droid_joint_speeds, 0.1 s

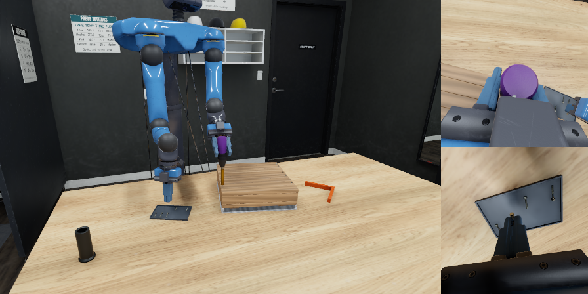R joints 27 13 86 -5 -90 29, 491 -449 818, 9 -14 -99, 84 55 0, 2. L joints -44 37 66 -9 -54 11, 628 -277 1001, 64 -45 -63, -58 -82 0, 41. Torso joints 704. Base. Camera 1286 -963 1317, -67 68 -30, 72 70 -1

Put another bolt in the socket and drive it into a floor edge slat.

[0.00, 0.00, 0.00, 0.00, 0.00, 0.00, 0.97, 0.00, 0.00, 0.00, 0.00, 0.00, 0.00, 0.67, 0.000, 0.000, 0.000, 0.00]
